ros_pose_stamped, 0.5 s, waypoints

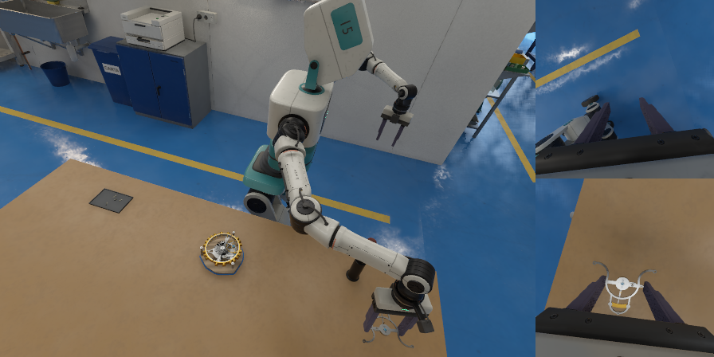R 470 -645 119, 5 -8 -100, -98 -21 -3, 86. L 458 261 171, 0 0 -100, 96 -30 0, 68. Base. Camera 182 -1046 954, -17 71 -68, 95 30 7
right_pose: {position: {x: 0.4701, y: -0.6451, z: 0.1186}, orientation: {x: 0.776, y: -0.629, z: 0.043, w: 0.016}}
right_gripper: {position: 0.0865}
left_pose: {position: {x: 0.4575, y: 0.2607, z: 0.1707}, orientation: {x: -0.805, y: -0.593, z: 0.000, w: 0.003}}
left_gripper: {position: 0.0676}
base: {forward: 0.0000, left: 0.0000, turn_left: 0.000}

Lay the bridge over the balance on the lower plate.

right_pose: {position: {x: 0.4703, y: -0.6452, z: 0.1236}, orientation: {x: 0.775, y: -0.630, z: 0.043, w: 0.016}}
right_gripper: {position: 0.0806}
left_pose: {position: {x: 0.4575, y: 0.2607, z: 0.1707}, orientation: {x: -0.804, y: -0.595, z: 0.000, w: 0.002}}
